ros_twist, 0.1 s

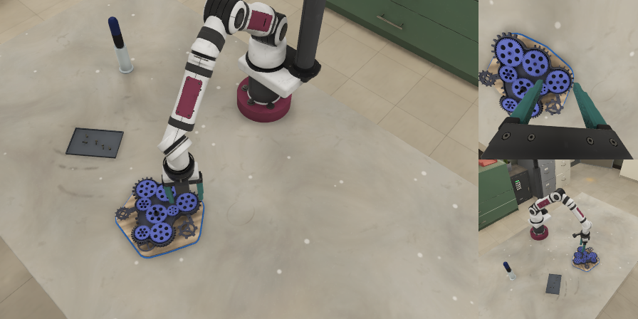R 425 104 65, -4 -5 -100, -77 64 0, 63. Camera 731 574 1024, -42 -39 -82, -68 73 0

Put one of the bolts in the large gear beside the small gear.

twist: {linear: {x: 0.007, y: -0.083, z: 0.053}, angular: {x: 0.06, y: 0.00, z: 0.04}}
gripper: {position: 0.059}
